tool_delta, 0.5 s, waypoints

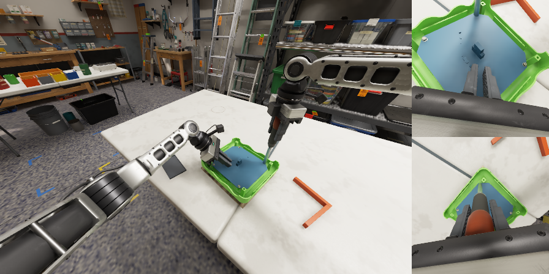R 240 283 383, 0 100 0, 10 0 -99, 35. L 90 424 376, 73 67 -12, -16 0 -99, 11. Base. Head -6 38. Camera 483, 0 62 79, 100 0 0

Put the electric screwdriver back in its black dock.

R500500500500499500466 L498500501500500500500 B500500500 E500500
